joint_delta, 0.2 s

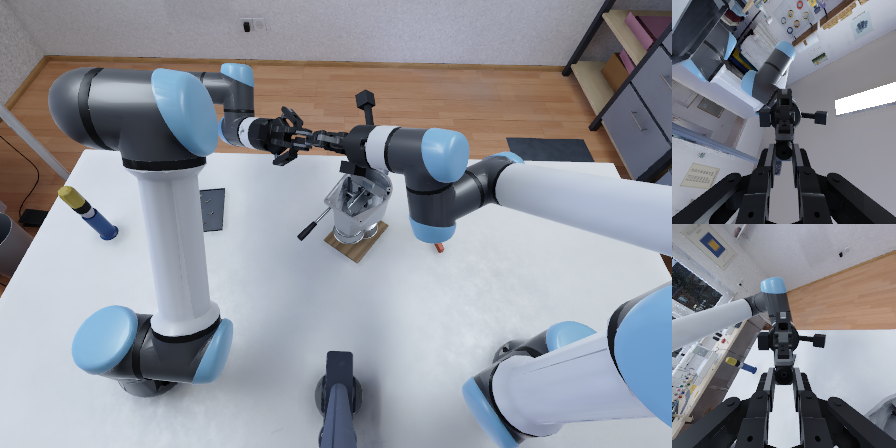R joints 30 -1 128 189 68 34, 426 53 340, 52 73 -44, 40 -66 -64, 19. L joints 2 37 85 -8 41 -77, 453 92 317, -53 -74 42, 75 -17 64, 18. Camera -91 2 850, 53 2 -85, 3 -100 0

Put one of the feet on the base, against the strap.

R500500500500500500492 L501499501500499499515
